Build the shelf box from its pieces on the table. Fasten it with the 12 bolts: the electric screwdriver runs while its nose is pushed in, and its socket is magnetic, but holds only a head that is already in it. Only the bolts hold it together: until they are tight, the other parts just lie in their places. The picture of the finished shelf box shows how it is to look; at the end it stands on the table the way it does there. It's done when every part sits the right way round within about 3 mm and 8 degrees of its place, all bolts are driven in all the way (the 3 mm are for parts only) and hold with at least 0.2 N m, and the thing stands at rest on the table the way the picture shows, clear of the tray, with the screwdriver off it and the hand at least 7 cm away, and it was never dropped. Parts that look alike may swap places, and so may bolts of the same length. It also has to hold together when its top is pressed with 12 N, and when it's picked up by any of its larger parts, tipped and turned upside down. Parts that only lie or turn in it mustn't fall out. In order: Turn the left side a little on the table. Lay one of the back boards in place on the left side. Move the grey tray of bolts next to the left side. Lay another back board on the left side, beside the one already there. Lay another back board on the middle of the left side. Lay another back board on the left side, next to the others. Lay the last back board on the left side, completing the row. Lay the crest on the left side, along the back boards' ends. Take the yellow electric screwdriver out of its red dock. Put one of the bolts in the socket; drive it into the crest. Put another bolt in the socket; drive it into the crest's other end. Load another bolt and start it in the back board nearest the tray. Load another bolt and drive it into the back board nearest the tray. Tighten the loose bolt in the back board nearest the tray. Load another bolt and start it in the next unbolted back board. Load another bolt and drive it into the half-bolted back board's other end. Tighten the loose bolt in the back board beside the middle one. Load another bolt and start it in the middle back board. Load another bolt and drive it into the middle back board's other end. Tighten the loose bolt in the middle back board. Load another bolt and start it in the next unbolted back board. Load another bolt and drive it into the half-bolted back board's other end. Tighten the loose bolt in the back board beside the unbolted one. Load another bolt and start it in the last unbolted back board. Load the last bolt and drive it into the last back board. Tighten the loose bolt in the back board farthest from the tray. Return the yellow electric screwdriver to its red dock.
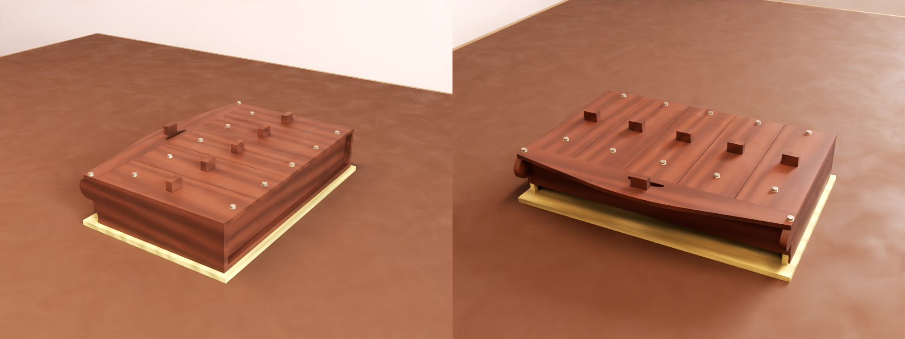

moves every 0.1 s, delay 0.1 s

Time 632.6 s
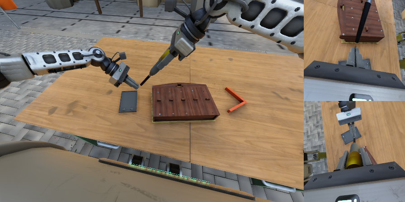C555 R505560335445582511520500598034e593526286 L480597340572568485480500402002e393540298 E511555

R497504501 L500499500
R498501501
R498500501
hold
R500501500
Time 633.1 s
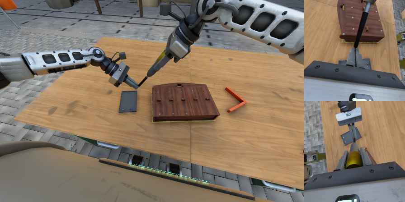C555 R503562335445583511520501598034e591527287 L480597340572568486481500402002e393540298 E511555

hold
R500502499
R499502499
R497503500
R496506501
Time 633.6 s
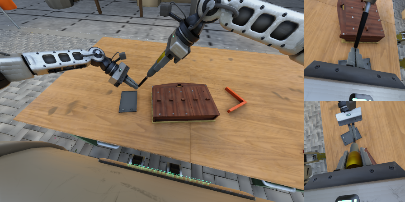C555 R503562335444582511520500598034e592527287 L480597340572568485481500402002e393540298 E511555

R495506501
R495506501
hold
hold
hold
